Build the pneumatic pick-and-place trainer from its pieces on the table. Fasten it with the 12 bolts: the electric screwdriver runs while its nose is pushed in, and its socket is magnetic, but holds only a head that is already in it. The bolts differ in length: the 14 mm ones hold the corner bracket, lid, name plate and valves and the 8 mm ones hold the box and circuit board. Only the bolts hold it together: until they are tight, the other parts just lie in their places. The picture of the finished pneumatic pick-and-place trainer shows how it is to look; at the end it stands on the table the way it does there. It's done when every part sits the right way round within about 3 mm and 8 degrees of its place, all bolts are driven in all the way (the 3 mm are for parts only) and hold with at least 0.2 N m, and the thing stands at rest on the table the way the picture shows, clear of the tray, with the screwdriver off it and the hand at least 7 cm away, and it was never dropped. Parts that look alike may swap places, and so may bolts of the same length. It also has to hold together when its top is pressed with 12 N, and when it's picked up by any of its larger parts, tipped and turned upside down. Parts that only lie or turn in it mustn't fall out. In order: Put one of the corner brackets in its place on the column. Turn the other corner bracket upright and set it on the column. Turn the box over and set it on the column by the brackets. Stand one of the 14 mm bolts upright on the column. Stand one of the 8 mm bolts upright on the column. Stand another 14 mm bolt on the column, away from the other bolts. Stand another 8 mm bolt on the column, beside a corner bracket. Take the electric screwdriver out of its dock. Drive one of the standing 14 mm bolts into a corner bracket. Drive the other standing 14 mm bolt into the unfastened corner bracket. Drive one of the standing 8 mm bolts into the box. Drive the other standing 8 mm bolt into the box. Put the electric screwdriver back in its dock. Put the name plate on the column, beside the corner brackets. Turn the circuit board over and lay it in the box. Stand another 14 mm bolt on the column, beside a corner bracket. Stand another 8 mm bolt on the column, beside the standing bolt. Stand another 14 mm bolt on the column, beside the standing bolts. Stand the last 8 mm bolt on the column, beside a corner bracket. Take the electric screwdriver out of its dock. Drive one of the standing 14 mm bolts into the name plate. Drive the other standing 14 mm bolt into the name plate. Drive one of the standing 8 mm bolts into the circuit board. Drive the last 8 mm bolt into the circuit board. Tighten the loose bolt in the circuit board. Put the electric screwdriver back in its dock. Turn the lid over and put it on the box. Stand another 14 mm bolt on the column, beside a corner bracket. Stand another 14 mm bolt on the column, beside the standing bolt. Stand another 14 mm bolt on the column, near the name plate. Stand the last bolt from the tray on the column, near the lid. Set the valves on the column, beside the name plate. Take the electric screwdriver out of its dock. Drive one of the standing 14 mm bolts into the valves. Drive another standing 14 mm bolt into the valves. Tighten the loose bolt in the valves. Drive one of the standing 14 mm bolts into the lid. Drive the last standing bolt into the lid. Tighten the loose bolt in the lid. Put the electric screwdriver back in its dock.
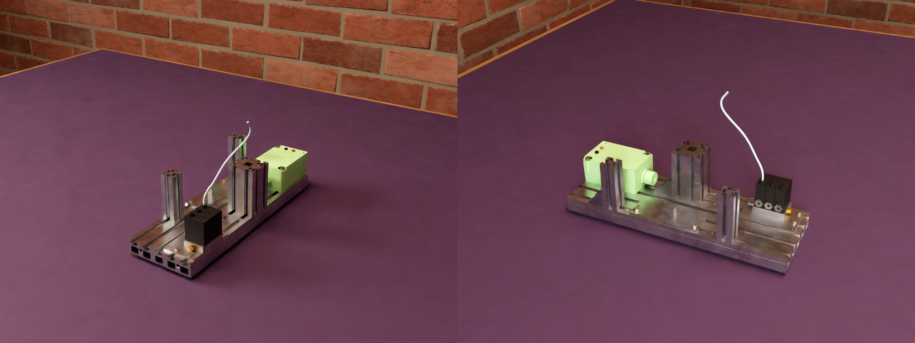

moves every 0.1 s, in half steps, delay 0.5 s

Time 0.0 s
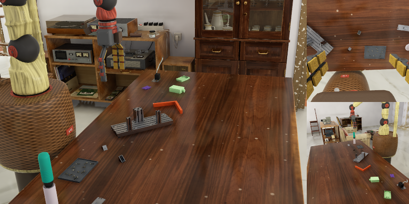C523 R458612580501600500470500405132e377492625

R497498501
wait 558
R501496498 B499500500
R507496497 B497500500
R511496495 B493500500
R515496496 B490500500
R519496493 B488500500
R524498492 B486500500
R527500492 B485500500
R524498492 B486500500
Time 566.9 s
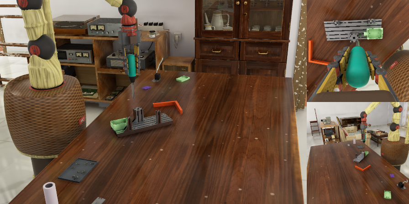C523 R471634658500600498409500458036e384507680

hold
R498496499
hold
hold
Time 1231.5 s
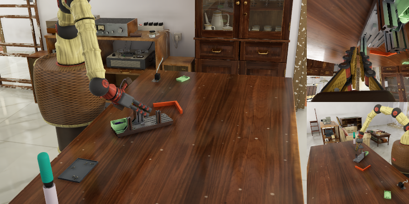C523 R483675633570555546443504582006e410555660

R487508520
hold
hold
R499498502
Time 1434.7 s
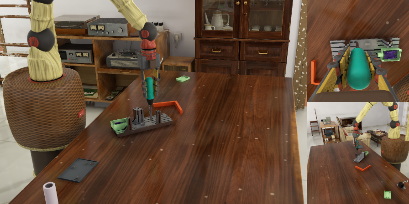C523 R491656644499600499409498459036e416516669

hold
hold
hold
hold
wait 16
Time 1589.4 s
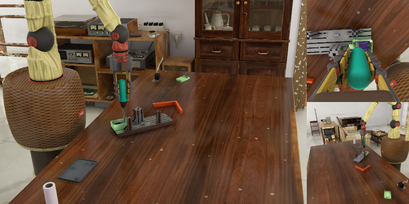C523 R460657642498600498409497459036e398508670

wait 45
R497496501
R497498501
R499500502
hold
R497498501
R497498498
R497498498
R498498499
R497498501
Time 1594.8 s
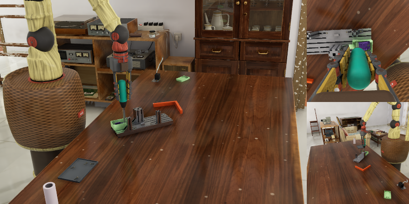C523 R460658642498600498409497459036e399508670

R497494501
hold
hold
R498496499
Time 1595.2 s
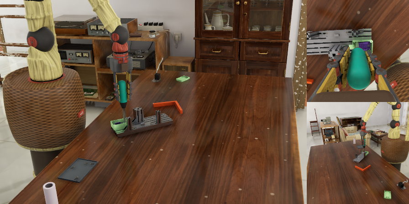C523 R460658642498600498409497459036e399508670

hold
hold
hold
hold
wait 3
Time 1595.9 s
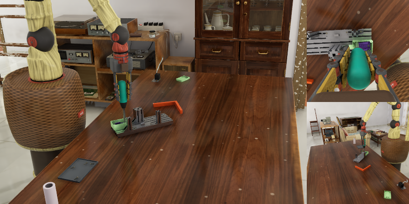C523 R460658642498600498409497459036e399508670

R500496500
R501496498
hold
R501496498
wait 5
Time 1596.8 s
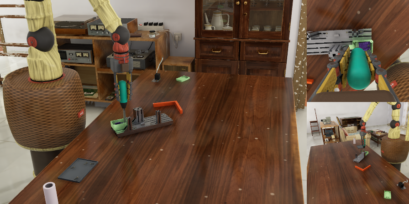C523 R460658642497600498409497459036e400509669

hold
hold
hold
hold
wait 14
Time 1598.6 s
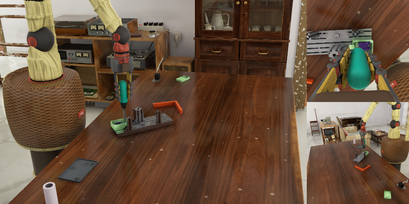C523 R460658642497600498409497459036e400509669

hold
hold
hold
hold
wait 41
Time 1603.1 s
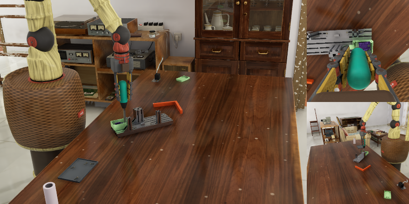C523 R460658642497600498409497459036e400509669

hold
hold
hold
hold
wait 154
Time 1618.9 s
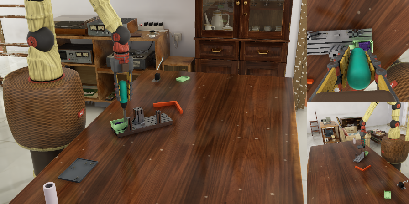C523 R460658642497600498409497459036e400509669

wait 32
R498492499
R497488501
hold
R494492501
hold
hold
hold
hold
hold
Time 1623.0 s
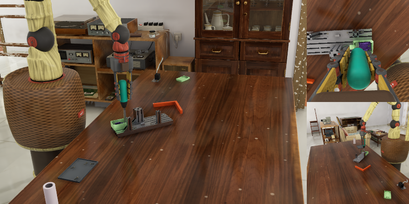C523 R460657642498600498409497459036e399508670

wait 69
R496496502
R496498502
R498498503
R499498502
R497498501
hold
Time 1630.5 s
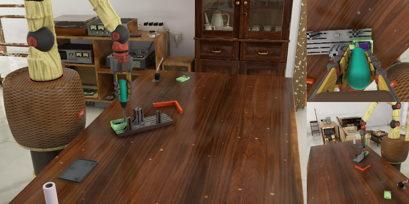C523 R460658642498600498409497459036e399508670

R498498499
R498498499
R498494499
hold
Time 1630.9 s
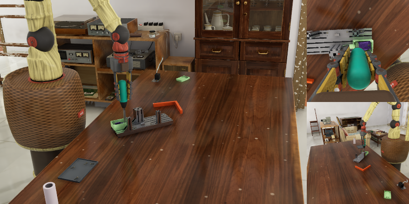C523 R460658642498600498409497459036e399508670

hold
R497496501
hold
hold
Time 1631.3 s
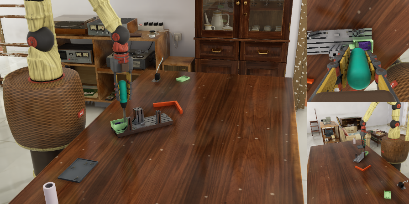C523 R460658642498600498409497459036e399508670

hold
hold
hold
hold
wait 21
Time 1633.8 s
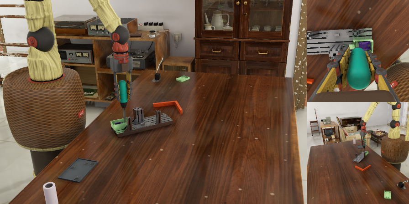C523 R460658642498600498409497459036e399508670

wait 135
R496496499
hold
R498498499
hold
R499496502
R496496502
hold
R494498498
hold
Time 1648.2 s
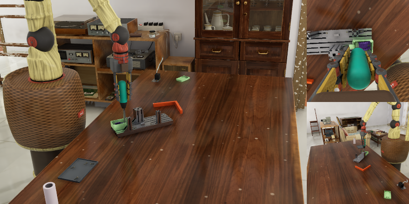C523 R460659642498600498409497459036e400508670

R497496498
R497496498
hold
R498496499
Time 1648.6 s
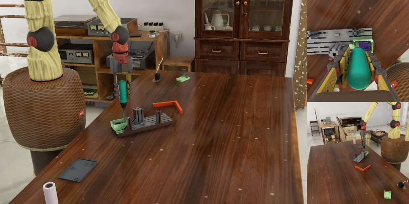C523 R460659642498600498409498459036e399508670

hold
hold
hold
hold
hold
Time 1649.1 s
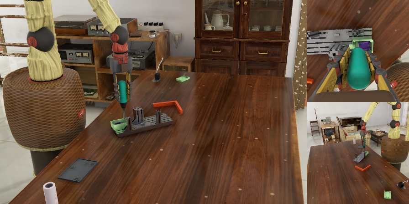C523 R460659642498600498409498459036e399508670

hold
hold
hold
hold
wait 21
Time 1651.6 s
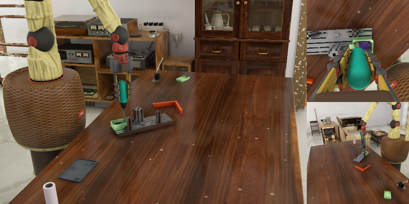C523 R460659642498600498409498459036e399508670

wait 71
R498496499
R501496498
R501498498
hold
R499496497
R499496497
hold
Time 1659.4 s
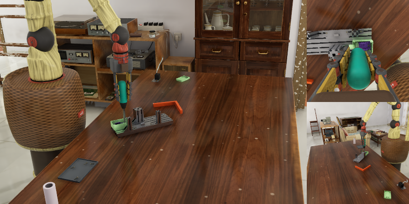C523 R460659642498600498409497459036e400509669

hold
hold
hold
hold
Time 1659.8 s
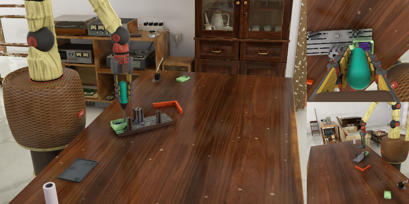C523 R460659641498600498409497459036e400509669

hold
hold
hold
hold
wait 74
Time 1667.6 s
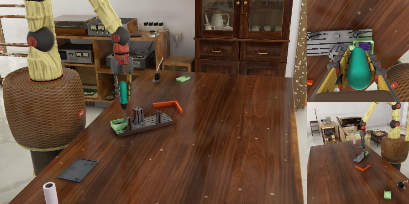C523 R460659641498600498409497459036e400509669

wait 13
R497496501
R497502501
R497506501
R497510501
hold
hold
R498504499
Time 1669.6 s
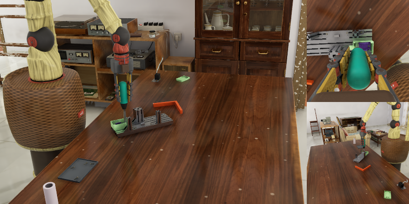C523 R460660641498600498409497459036e400509669

R496506499
R496506499
R496506499
R497506501
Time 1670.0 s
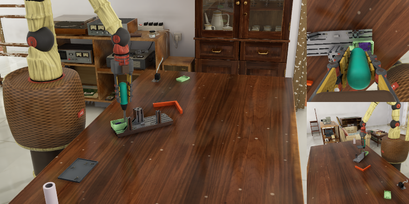C523 R460660641498600498409497459036e401510669

hold
R497508501
hold
hold
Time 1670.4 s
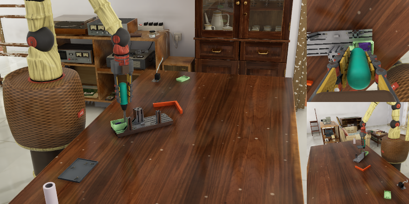C523 R460661641498600498409497459036e401510669

R496506499
hold
hold
hold
